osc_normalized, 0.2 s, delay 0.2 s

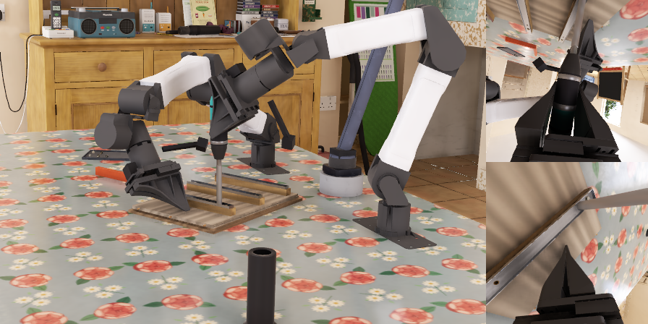R 412 82 28, -20 58 -79, -11 79 61, 0. L 351 107 180, 53 -64 -56, 77 64 0, 34. Camera 938 1542 473, -40 -89 -22, -92 40 2

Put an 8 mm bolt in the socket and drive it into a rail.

[0.000, 0.000, 0.000, 0.000, 0.000, 0.000, 1.00, 0.001, 0.001, 0.000, -0.006, 0.004, -0.022, 0.35]
